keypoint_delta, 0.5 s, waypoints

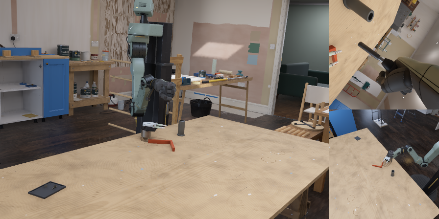R 41 354 1931, 0 5 -100, 100 3 0, 0, tips 44 75 123, 27 47 79, 7 47 79, -13 44 72. Base. Camera 615, 1 22 98, 100 -7 0

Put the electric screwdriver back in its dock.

R546515530588501509585501523t499503498i500509490m500509493r499508493 B500500500
